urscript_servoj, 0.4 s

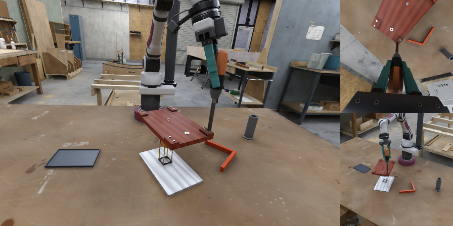R joints -8 29 65 -9 86 -75, 497 134 321, 20 29 -94, -82 58 0, 29. Camera 910 -54 407, -91 16 -38, 15 99 7
servoj([-0.1405, 0.5035, 1.1387, -0.1589, 1.4957, -1.3046])
rq_move(162)

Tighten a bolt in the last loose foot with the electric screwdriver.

servoj([-0.1420, 0.5050, 1.1508, -0.1507, 1.4784, -1.3001])
rq_move(254)
